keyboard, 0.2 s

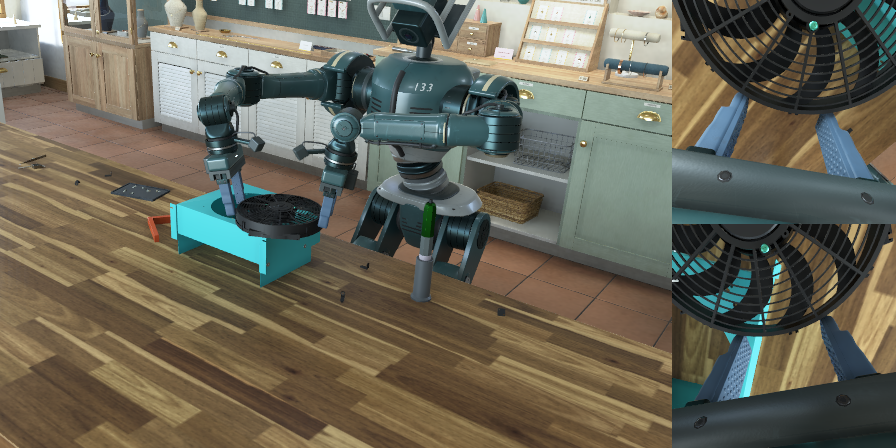R -193 565 1462, 20 98 -3, -16 0 -99, 63. L 6 572 1432, -17 98 4, 14 -1 99, 62. Base. Camera 770, 2 38 92, 100 -5 0

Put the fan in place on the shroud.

R> x3 L> x2 B 0 -9 0.0
